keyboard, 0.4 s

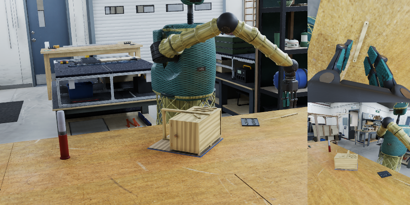R 792 554 2194, 0 100 0, 49 0 -87, 40. Base. Camera 626, -1 22 97, 100 5 0

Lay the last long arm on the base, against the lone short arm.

> d1 f5 w1
